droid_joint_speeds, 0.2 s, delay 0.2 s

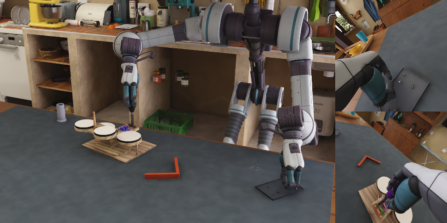R joints 48 75 -18 122 69 -64 19, 629 -376 954, 1 2 -100, 94 33 1, 24, tips 21 35 153, 34 78 154, 8 82 154. L joints 46 13 0 108 -3 -90 28, 753 330 789, 4 -2 -100, -88 -47 -3, 0, tips 24 -45 133, 27 -72 135, 8 -54 93. Torso joints 421. Base. Camera 2017 472 1547, -84 -41 -37, -44 90 0

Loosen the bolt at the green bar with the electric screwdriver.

[0.00, 0.00, 0.00, 0.00, 0.00, 0.00, 0.00, 0.92, 0.000, 0.000, 0.000, 0.000, 0.000, 0.000, 0.000, 0.000, 0.000, 0.00, 0.00, 0.00, 0.00, 0.00, 0.00, 0.00, 1.00, 0.000, 0.000, 0.000, 0.000, 0.000, 0.000, 0.000, 0.000, 0.000, 0.000, 0.000, 0.000, 0.00]
